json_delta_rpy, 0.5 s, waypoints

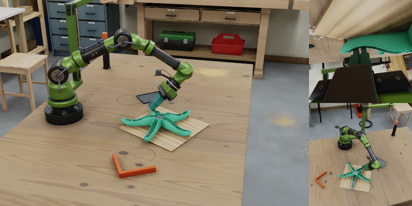R 385 106 47, -62 -34 -71, 49 -87 0, 6. Camera 788 -1380 809, -23 87 -44, 97 25 -1

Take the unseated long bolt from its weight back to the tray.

{"arm": {"position": {"x": -0.7, "y": -0.7, "z": 9.4}, "rotation": {"roll": 0.1, "pitch": -0.1, "yaw": 0.0}, "grip": 0.00}}
